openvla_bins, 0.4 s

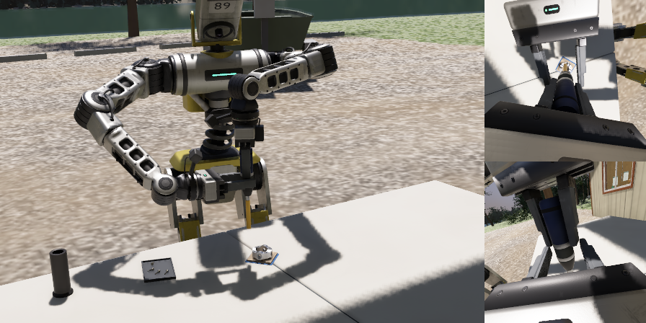R 11 46 1499, 95 -11 28, 30 25 -92, 54. L 11 22 1494, 3 96 28, 5 -28 96, 33. Base. Camera 1435, -3 -96 -27

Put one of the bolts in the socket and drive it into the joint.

92 131 118 128 128 128 125 128 128 128 128 128 128 0 128 128 128
